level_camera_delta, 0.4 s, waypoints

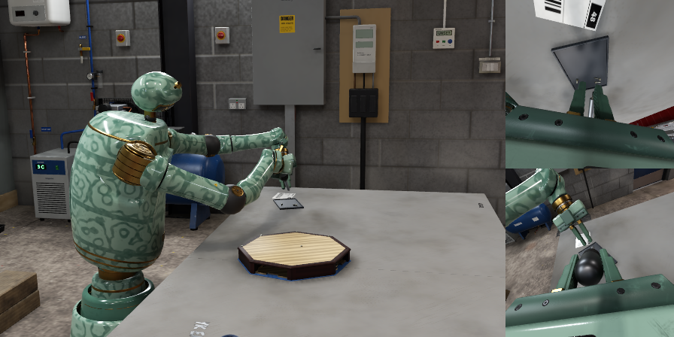R 103 446 2227, 23 35 91, 96 7 -27, 36. L 125 541 2398, 14 86 -49, 94 -27 -19, 15. Base. Camera 1373, 0 19 98, 100 2 0

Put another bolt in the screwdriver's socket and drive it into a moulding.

R518452442495502501490 L502496496515568469500 B500500500
